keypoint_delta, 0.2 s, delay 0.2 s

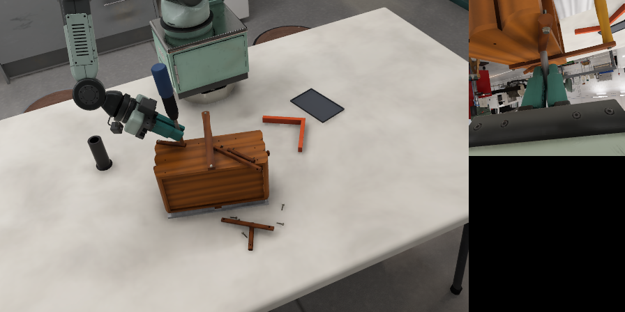R -195 721 817, 82 58 -3, 5 -2 100, 10. Camera 920, -5 70 71, 100 8 0

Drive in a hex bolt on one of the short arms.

R502500484502500544494500524
